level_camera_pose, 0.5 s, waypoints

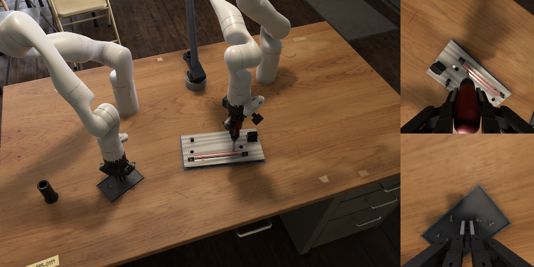R -293 1080 685, 0 100 0, 100 0 4, 6. L 126 938 802, 2 100 0, -66 1 -75, 32. Camera 1109, 0 77 63, 100 0 0
R427770421500600500600500504006 L531735450502600500434501425032

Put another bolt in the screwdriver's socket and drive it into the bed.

R427768420500600500600500505021 L532736450502600499434501425000
